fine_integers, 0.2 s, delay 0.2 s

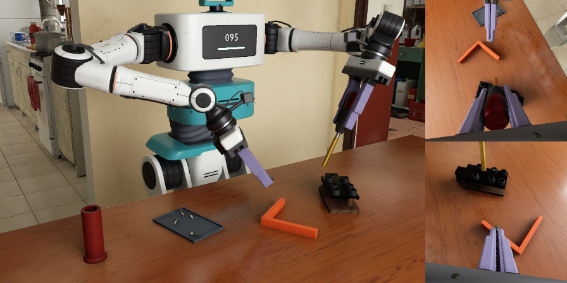R 462 -130 86, 32 50 -80, 84 -54 -1, 3. L 518 78 215, -11 -40 -91, -97 26 0, 32. Base. Camera 1189 -802 480, -78 55 -29, 58 82 0
46243,-13037,8633,-23931,-12959,-7893,269,51815,7768,21467,16930,-22034,3688,3202,0,0,0

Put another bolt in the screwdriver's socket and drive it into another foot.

48103,-5156,9254,-20037,-14747,-9020,17,51489,7695,21021,16193,-21072,4732,2202,-2,-2,1
